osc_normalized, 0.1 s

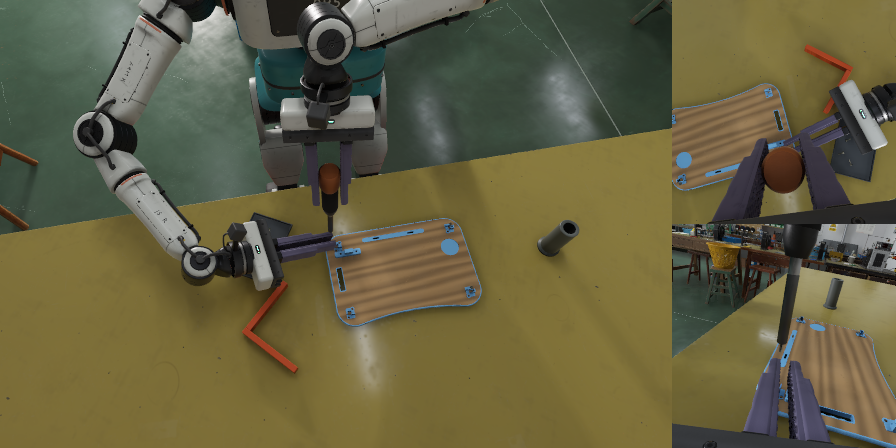R 457 -51 65, -17 94 -30, 98 19 2, 10. L 460 -45 260, 35 -4 -94, -11 -99 0, 35. Base. Camera 806 -93 871, -43 7 -90, 16 99 0

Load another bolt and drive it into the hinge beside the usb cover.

[0.049, 0.020, -0.010, -0.106, -0.047, 0.031, 0.85, 0.007, 0.006, -0.019, -0.001, -0.001, -0.130, 0.61, 0.000, 0.000, 0.000]
